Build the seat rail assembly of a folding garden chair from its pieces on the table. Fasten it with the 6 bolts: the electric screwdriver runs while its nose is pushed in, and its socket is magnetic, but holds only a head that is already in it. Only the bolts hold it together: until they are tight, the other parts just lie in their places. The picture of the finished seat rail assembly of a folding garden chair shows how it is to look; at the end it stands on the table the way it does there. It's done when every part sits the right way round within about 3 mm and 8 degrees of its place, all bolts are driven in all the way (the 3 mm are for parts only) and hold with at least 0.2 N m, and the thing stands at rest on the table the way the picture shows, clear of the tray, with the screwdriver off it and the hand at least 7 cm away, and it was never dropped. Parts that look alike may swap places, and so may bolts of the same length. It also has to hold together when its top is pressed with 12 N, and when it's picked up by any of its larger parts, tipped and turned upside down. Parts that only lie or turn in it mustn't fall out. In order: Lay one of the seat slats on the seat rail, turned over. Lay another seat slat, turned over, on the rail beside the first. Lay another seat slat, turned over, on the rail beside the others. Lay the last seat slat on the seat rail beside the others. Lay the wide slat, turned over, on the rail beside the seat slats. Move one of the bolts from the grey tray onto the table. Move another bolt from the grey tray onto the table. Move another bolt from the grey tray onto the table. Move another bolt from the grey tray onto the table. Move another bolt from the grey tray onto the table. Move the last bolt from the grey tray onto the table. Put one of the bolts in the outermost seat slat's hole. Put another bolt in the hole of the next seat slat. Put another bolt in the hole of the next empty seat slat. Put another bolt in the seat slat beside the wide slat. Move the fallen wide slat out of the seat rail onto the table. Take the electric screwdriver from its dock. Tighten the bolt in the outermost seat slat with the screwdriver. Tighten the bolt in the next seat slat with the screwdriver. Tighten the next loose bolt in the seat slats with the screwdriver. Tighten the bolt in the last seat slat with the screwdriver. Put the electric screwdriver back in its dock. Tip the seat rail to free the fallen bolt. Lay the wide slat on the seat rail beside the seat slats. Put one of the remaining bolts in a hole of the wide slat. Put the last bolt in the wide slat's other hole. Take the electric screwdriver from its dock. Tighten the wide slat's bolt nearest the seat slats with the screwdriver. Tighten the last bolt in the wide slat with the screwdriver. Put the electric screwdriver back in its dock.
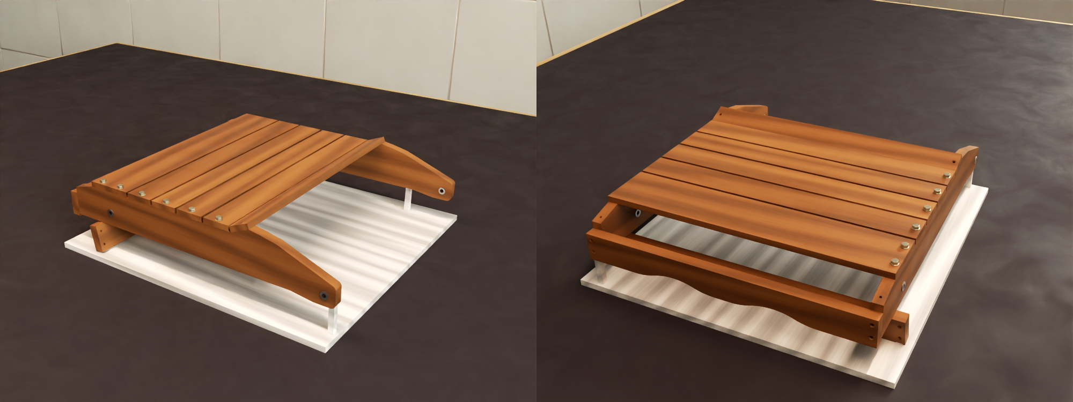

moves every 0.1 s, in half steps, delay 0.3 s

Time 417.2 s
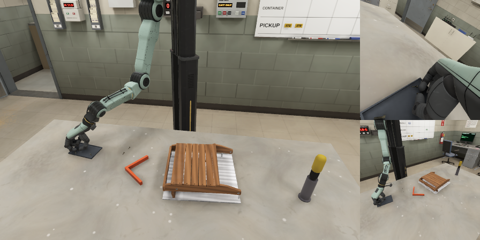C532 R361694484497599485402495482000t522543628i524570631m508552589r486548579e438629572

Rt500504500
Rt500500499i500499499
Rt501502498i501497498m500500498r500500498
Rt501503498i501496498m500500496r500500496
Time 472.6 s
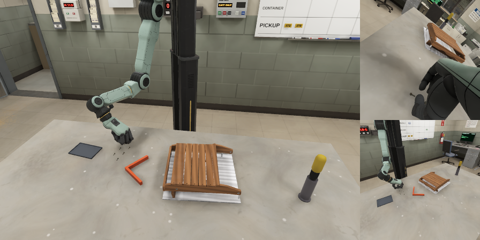C532 R419688493500600500592500460004t522540629i524573631m508552589r487548579e438629573

R479428450486502502500
R479430450486502502500
R478430451486502502500
R479428450486502502500
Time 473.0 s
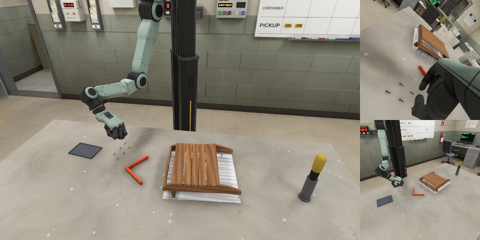C532 R415672481498600491591498459004t522540629i524573631m508552589r487548579e434626568

R479428450487502500500
R481432454489500501500
R483442463490500503500
R488458473492502501500
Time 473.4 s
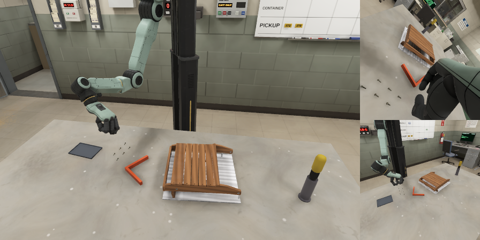C532 R410656470496598480590495458004t522540629i524573631m508552589r487548579e430622561

R492474481494502501500
R495486491497500500500
R498494496497500500500
hold
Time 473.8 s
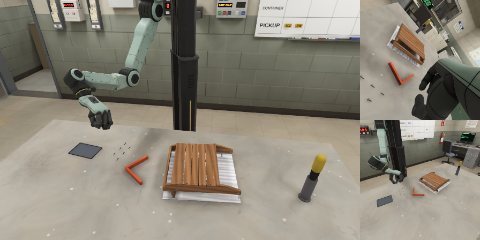C532 R406644462495596474590493457004t522540629i524573631m508552589r487548579e426617555

hold
hold
B500500499
R495500503 B500500494
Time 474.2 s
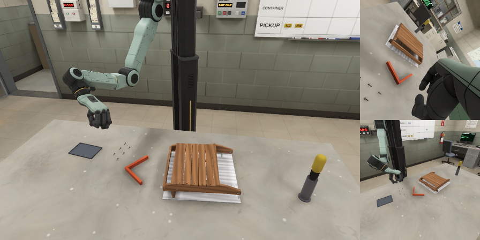C532 R406643461495596473590493457004t522540629i524573631m508552589r487548579e425616554

R483500509500502500500 B500500484
R469500516500506500500 B500500473
R458498523500508500500 B500500464
R456498526500508500500 B500500455
R462500526500508500500 B500500448
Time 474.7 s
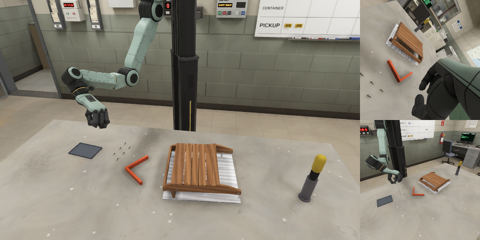C532 R401643463494596473589493455004t522540629i524573631m508553589r487548579e423616556

R468500523500508500500 B500500444
R477500520500506500500 B500500440
R485500516500504500500 B500500438
R491500511 B500500438
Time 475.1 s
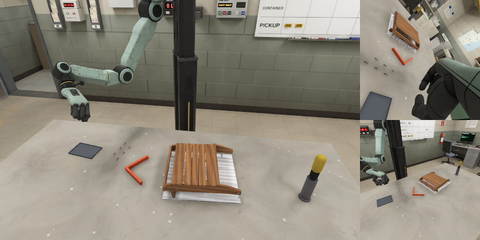C532 R377643478490596474580493441004t522540629i524573631m508553589r487548579e413617567

B500500441
R502500497 B500500445
R509500489500498500500 B500500450
R513500480500496500500 B500500458
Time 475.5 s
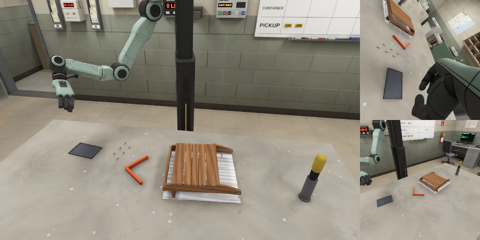C532 R347643507484596477563492423004t522540629i524573631m508553589r487548579e405617582

R517498473500494500500 B500500467
R520498465502494501500 B500500476
R523500462502492501500 B500500486
R525500459500492500500 B498500495
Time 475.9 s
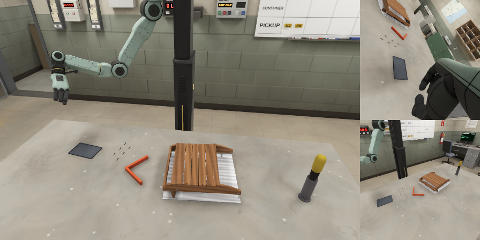C532 R334643525481596480552492415004t522540629i524573631m508553589r487548579e402617593

R524500460500492500500 B491500500
R521498471500494500500 B480500501
R515496484 B468500501
R512496492 B458500500
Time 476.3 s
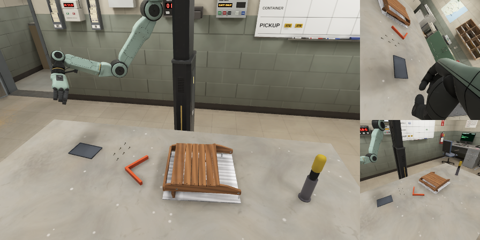C532 R334643525481596480552493415004t522540629i524573631m508553589r487548579e402616593

B452500500
B447500500
B445500499
R500500503 B447500499
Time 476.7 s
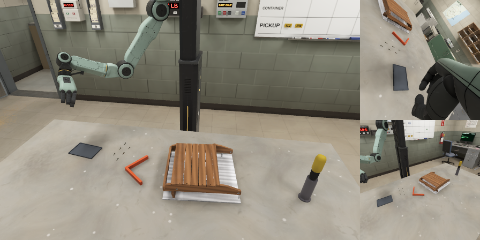C532 R347643519482596480555493417004t522540629i524573631m508553589r487548579e415616588

R502500501 B451500500
B457500500
B466500500
B477500500
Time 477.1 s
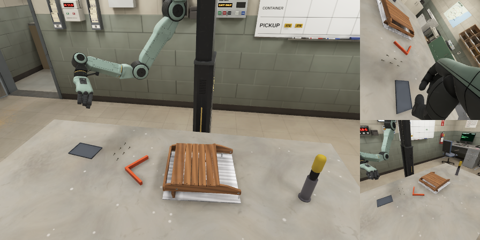C532 R374643514481596480554493416004t522540629i524573631m508553589r487548579e439616583

B489500500
B498500502
R498502496500498500500 B501500507
R507500485500496500500 B500500514
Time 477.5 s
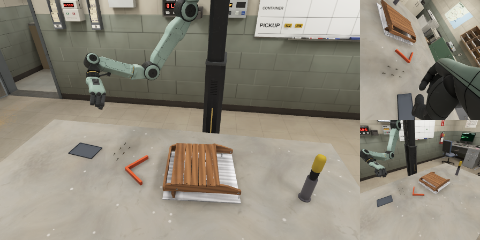C532 R389643510481596480554493416004t522540629i524573631m508553589r487548579e454616580

R517498475500494500500 B500500521
R522498472500494500500 B500500528
R521500473500494500500 B500500534
R519502477500494500500 B500500539
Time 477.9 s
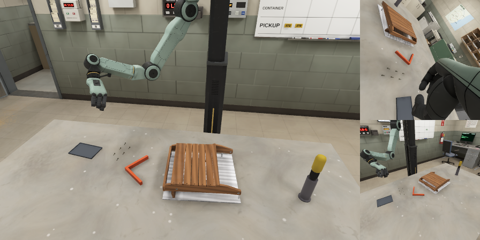C532 R392643506482596479557493418004t522540629i524573631m508553589r487548579e455616578

R519500479500496500500 B500500543
R521500481500496500500 B500500548
R519500482500496500500 B500500553
R518500484500496500500 B500500557
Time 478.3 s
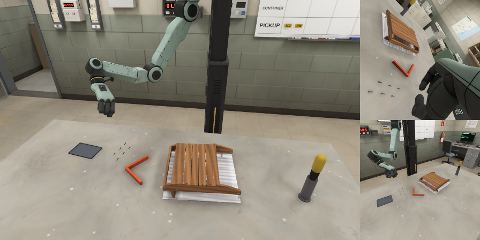C532 R407643487485596477569493428004t522540629i524573631m508553589r487548579e459616568

R518500487500496500500 B500500560
R516500490500496500500 B500500563
R515498491 B500500565
R512498494498498499500 B500500566
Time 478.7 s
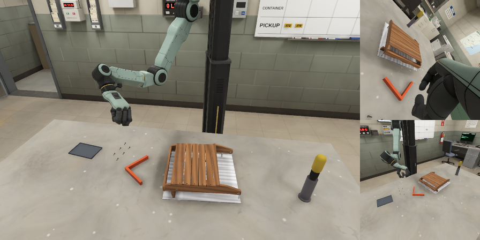C532 R428643468489596475580493440004t522540629i524573631m508553589r487548579e467615555

R510500497 B500500567
R506500499500498500500 B500500568
R503500500 B500500567
B500500566
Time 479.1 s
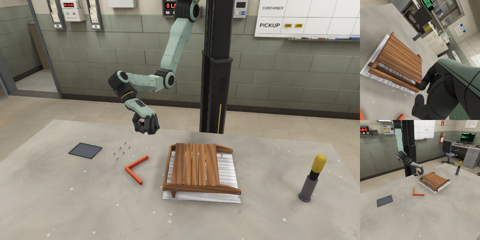C532 R465643447496596473592493462004t522540629i524573631m508553589r487548579e479615542

R496500502 B500500564
R493498502500502500500 B500500562
R489498501 B500500558
R486500502500502500500 B500500555
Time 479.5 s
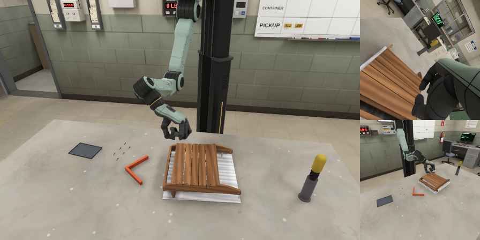C532 R499643437502596473598493482004t522540629i524573631m508553589r487548579e493615532

R483500502498504499500 B500500551
R480500502 B500500547
R477500500500504500500 B500500541
R476500498500504500500 B500500535
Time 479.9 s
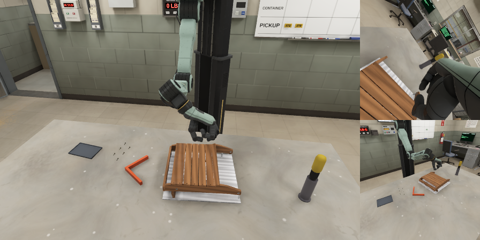C532 R528643434507596474600493499004t522540629i524573631m508553589r487548579e505615527

R473498499500504500500 B500500530
R471498498500506500500 B500500524
R470500496500506500500 B500500518
R468500498500506500500 B500500511
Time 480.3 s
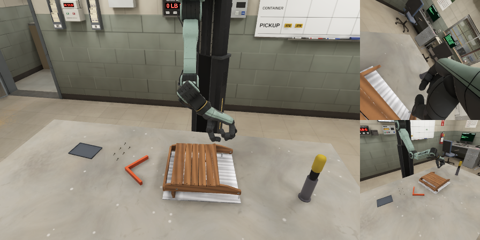C532 R545643434510596474599492509004t522540629i524573631m508553589r487548579e513616525

R466500498500506500500
R467500497500504500500
R476500498500504500500
R486500499
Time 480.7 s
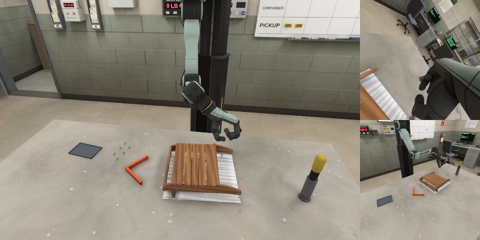C532 R549643435510596474599492511004t522540629i524573631m508553589r487548579e515616525

R493500499
hold
hold
hold
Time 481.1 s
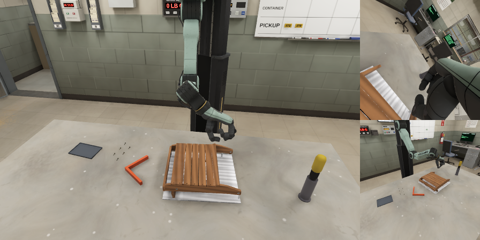C532 R543643434510596474599492508004t522540629i524573631m508553589r487548579e513616525

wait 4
R486500504500502500500
R471500510500506500500
R447500519500512500500
R419500528500516500500
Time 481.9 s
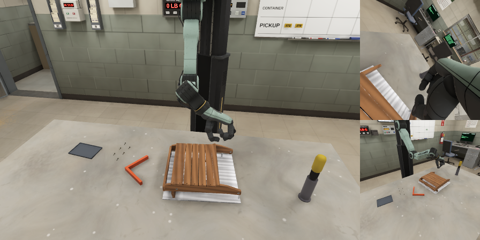C532 R542643434509596474599492508004t522540629i524573631m508553589r487548579e513616525

R405500532500518500500
R403500532500520500500
R403500532502520501500
R403500532502520501500
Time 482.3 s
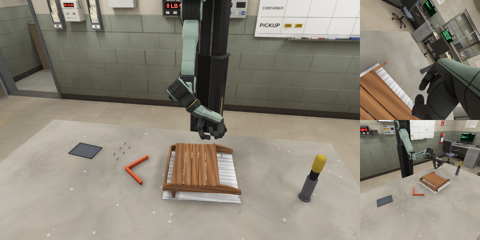C532 R533643437507596473600493501004t522540629i524573631m508553589r487548579e508619530

R403500532502520501500
R401504534502520501500
R400502533502520501500
R403502532502520501500
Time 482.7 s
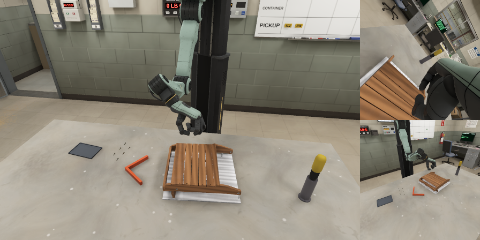C532 R509643446503596472598492484004t522540629i524573631m508553589r487548579e501623538

R404500531500520500500
R403498532499520502500
R403498532500520503500
R403500532502520501500
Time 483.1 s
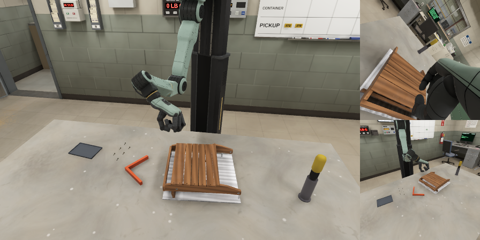C532 R486643453499596472595492469004t522540629i524573631m508553589r487548579e494625544

R402500529502520501500
R402500529502520501500
R403500532502522501500
R403500532500522503500
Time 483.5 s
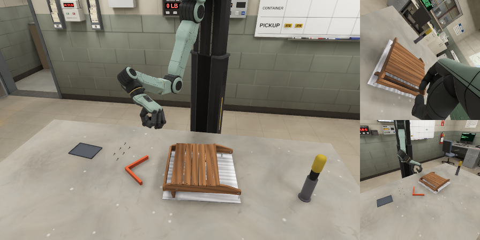C532 R464643460495596472589492455004t522540629i524573631m508553589r487548579e487625549

R400498533500520503500
R401498534502520501500
R403500532502520501500
R403500532500520503500
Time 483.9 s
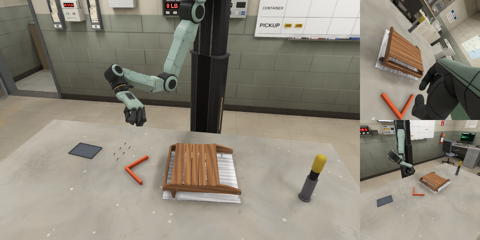C532 R442643468490596474580492441004t522540629i524573631m508553589r487548579e479623552

R409500530500520503500
R420500526499518502500
R441500519500512500500
R463500511502508501500
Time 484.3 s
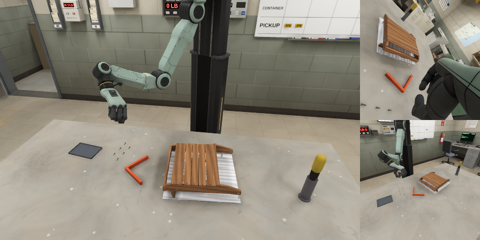C532 R420643475487596476571492430004t522540629i524573631m508553589r487548579e470619554

R483500505
R496498502
R500498500
hold
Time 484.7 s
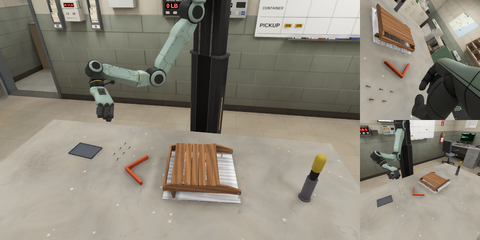C532 R406643480484596478563492423004t522540629i524573631m508553589r487548579e464616556

hold
R500504500
R500512500e502512501
R500524500e502526501
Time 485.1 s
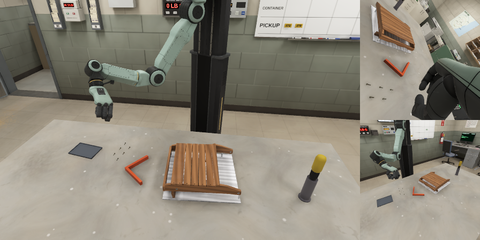C532 R405643480484596478563493423004t522540629i524573631m508553589r487548579e463616556

R500536500e502540501
R500544500e502548501
R501554498e500556500
R501560498e500564500
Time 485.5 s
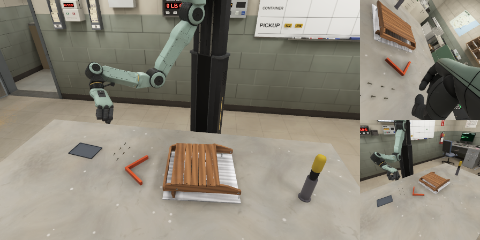C532 R405647480484596478563493423004t522540629i524573631m508553589r487548579e464619556

R500564500e498574499
R499564502e496580499
R499562502e494586498
R500558500500500500500e491590495
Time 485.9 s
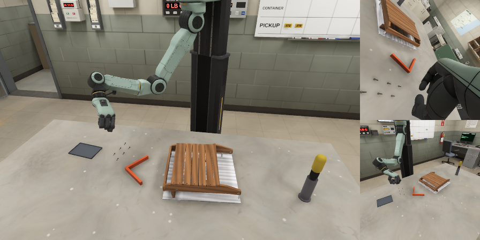C532 R406660480484596478563493423004t522540629i524573631m508553589r487548579e464629556

R498552499e489590494
R498544499e488584493
R500532500e486574492
R500516500e488560493
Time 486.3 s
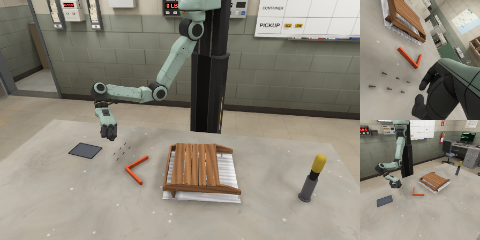C532 R405674480483596478563493422004t522540629i524573631m508553589r487548579e465640557

Re488542493
R500500500
hold
hold
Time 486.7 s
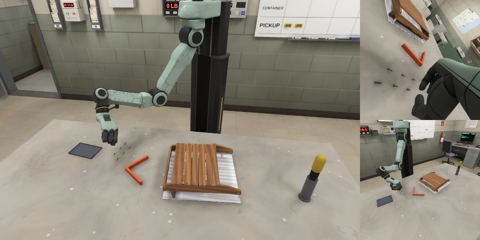C532 R405680480483596478563493422004t522540629i524573631m508553589r487548579e465650556

hold
hold
hold
hold
hold
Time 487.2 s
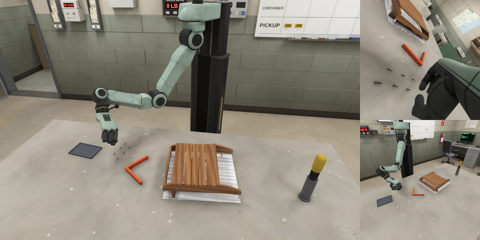C532 R405680480483596478563493422004t522540629i524573631m508553589r487548579e464652556

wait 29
R502506494
R503516487
R505528478
R504536473
R504534475
R504522483
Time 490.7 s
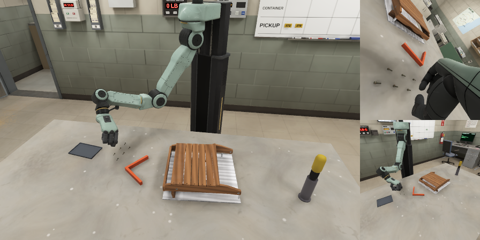C532 R406681479484596478563493422004t522540629i524573631m508553589r487548579e464652555

R503510493
hold
R500500500
hold
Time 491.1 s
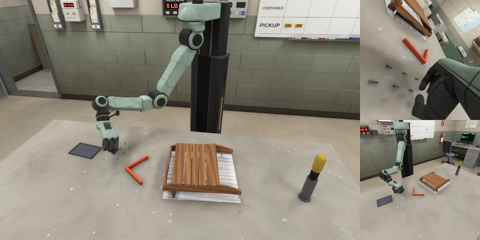C532 R407688474484596478563493422004t522540629i524573631m508553589r487548579e465652553

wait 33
R502500501
R506504505500494500500
R512510507500488500500
R514516508498488499500
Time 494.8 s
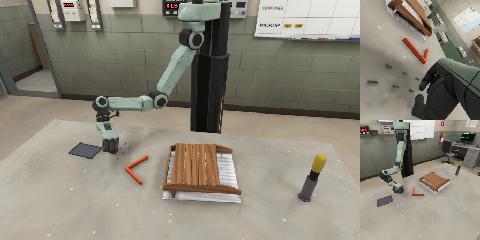C532 R407689473483596478563493422004t522540629i524573631m508553589r487548579e465652553

R511520509498488499500
R506518505
R502512501
R502506501
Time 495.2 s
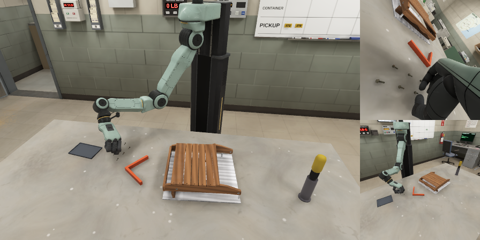C532 R409691475486596476569492428004t522540629i524573631m508553589r487548579e466652554

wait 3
Ri500499500
Rt501504500i501496500
Ri501495500
Ri500495500
Rt500503500i500495500
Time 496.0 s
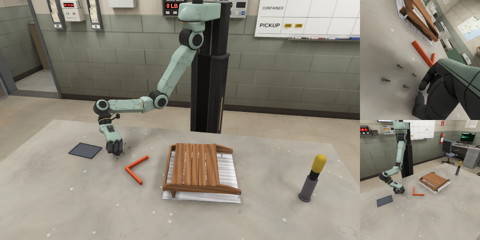C532 R410693475486596475570492429004t521540628i524573631m508553589r487548579e466653554

Rt500503500i500495500
Rt500503500i501495500
Rt500504500
Rt500500499i500499499
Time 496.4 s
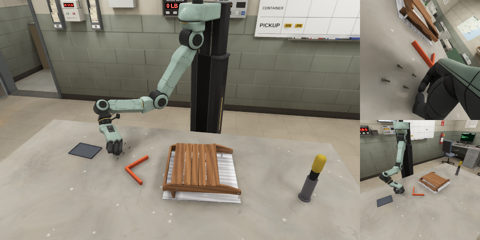C532 R410693475486596475570492429000t522544628i524568631m508553589r487548579e466653554

Rt500502498i500498498m500500497r500500497
Rm500499496r500500496
R500498500t501502499
R500494500m500500496r500500497
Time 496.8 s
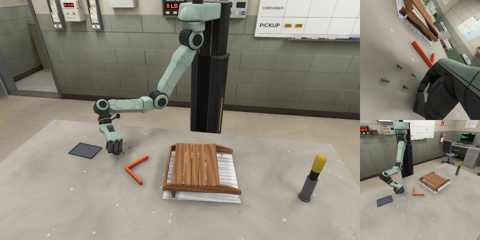C532 R410693475486596475570492429000t522546629i525565631m508553589r487548579e466653554

R500492500r500501497
R501490498m500500497
R501488498m500500498r500501498
R500490500
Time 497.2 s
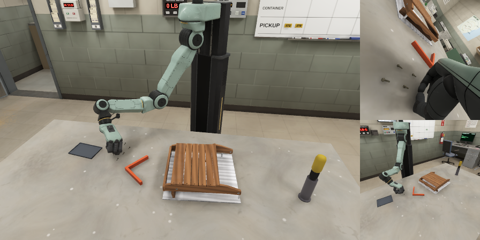C532 R410693475486596476570492429000t522545629i525565630m508552585r487549576e466653554

R500492500i500499500
R500494500
hold
Rt500502499
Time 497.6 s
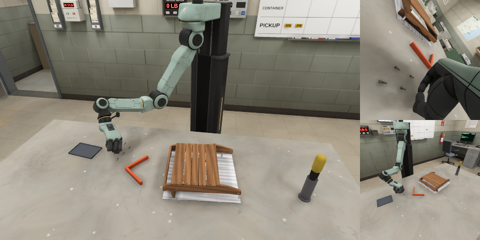C532 R410691475486596475570492429000t523546629i525564630m508552582r487550572e466652554

hold
hold
hold
hold
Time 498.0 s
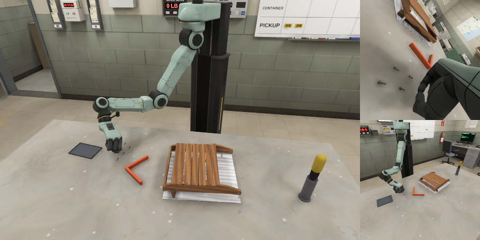C532 R410690475486596475570492429000t523546628i525564630m508552581r487550572e466652554

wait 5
R507490495502500501500
R516476490503502500500r500500501
R532454479506506499500m500500501
R548434469506508499500i500499500
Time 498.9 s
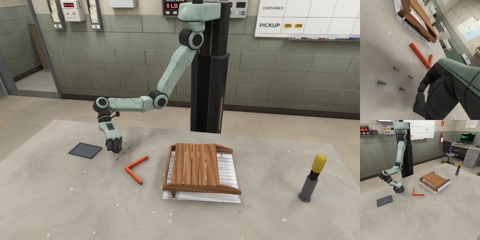C532 R410690475486596476570492429000t522546628i525564630m508552581r487550572e466652554

R560430461507510501500m500500502r500500501
R568436457508512499500
R573446453510514497500r500499501
R577456449508514499500r500499501
